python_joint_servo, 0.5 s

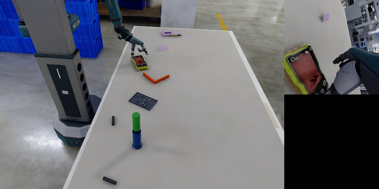R joints 90 52 115 -31 -39, 49 -546 842, -38 -23 -90, 50 -86 0, 71, tips 15 -12 123, 15 105 124, 6 44 74. Torso joints 710. Base. Camera -1183 -720 1551, 74 10 -66, 13 -99 0
arm.servo_j([1.573, 0.913, 1.999, -0.544, -0.687])
arm.gripper.move(0.071)
arm.move_thumb(0.015, -0.012, 0.123)
arm.move_index(0.015, 0.105, 0.124)
arm.move_middle(0.006, 0.044, 0.074)
torso.move(0.710)
base.move(0.000, 0.000, 0.000)

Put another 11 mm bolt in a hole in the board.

arm.servo_j([1.530, 0.926, 1.950, -0.499, -0.648])
arm.gripper.move(0.047)
arm.move_thumb(0.015, 0.005, 0.122)
arm.move_index(0.015, 0.088, 0.122)
